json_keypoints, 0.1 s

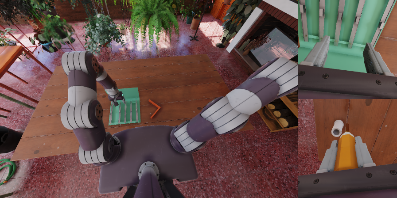R 250 -593 1021, 0 -1 -100, 95 32 -1, 33. L 410 182 884, 0 1 -100, 0 100 1, 70. Base. Camera 9 -14 1595, 49 -6 -87, -12 -99 0
{"right": {"points": [250.0, -591.8, 1141.0, 224.6, -601.5, 1021.2, 274.4, -584.8, 1020.8]}, "left": {"points": [410.5, 181.2, 1004.1, 410.4, 226.8, 884.3, 410.2, 137.0, 883.8]}, "base": [0.0, 0.0, 0.000]}

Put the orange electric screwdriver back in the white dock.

{"right": {"points": [249.6, -590.4, 1142.7, 239.7, -595.2, 1022.8, 258.7, -588.8, 1022.6]}, "left": {"points": [410.2, 182.5, 1004.0, 410.1, 227.8, 884.2, 409.9, 138.1, 883.8]}, "base": [7.9, -32.2, 0.000]}
